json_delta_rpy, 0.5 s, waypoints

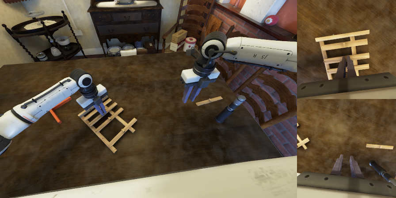R 441 -239 168, 0 0 -100, 11 -99 0, 28. L 504 208 38, 1 0 -100, 69 -73 0, 7. Base. Head -7 53. Camera 144 -9 593, 60 -8 -80, -13 -99 0

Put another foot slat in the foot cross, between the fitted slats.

{"right": {"position": {"x": 0.2, "y": 0.8, "z": 0.6}, "rotation": {"roll": 0.1, "pitch": -0.2, "yaw": 0.0}}, "left": {"position": {"x": 2.2, "y": 1.7, "z": -8.0}, "rotation": {"roll": -0.3, "pitch": -0.2, "yaw": 0.4}, "grip": 0.00}, "base": {"forward": -0.8, "left": 0.0, "turn_left": 0.0}}
